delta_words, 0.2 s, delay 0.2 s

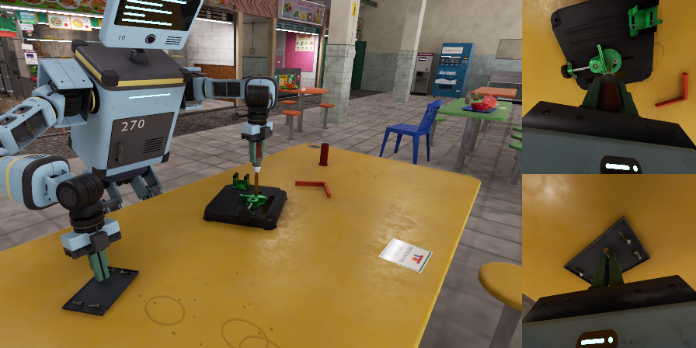R -366 500 634, 12 99 -8, 60 0 80, 4. L -6 333 1056, 0 100 0, 62 0 78, 30. Base. Camera 529, 1 35 94, 100 -3 0

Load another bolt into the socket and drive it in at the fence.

R right 1 up 21 away 1 tipaway 0 close 4 L down 3 close 29 B500500500
